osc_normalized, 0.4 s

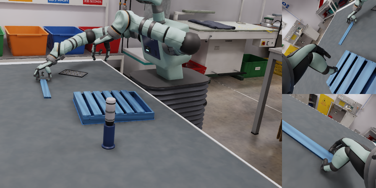R 711 -140 6, 6 36 -93, 100 -3 5, 17, tips 15 18 91, 14 57 92, 5 37 53. L 537 250 227, 0 0 -100, -91 42 0, 23, tips 13 -15 105, 13 -64 106, 5 -37 62. Base. Camera 1020 1501 567, -46 -82 -35, -88 46 9

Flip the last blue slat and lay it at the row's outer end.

[-0.063, -0.106, 0.001, -0.112, 0.037, 0.221, 0.95, 0.000, 0.000, 0.000, 0.000, 0.000, 0.000, 0.000, 0.000, 0.000, 0.000, -0.002, 0.001, 0.000, 0.000, 0.000, 0.43, 0.000, 0.000, 0.000, 0.000, 0.000, 0.000, 0.000, 0.000, 0.000, 0.000, 0.000, 0.000]
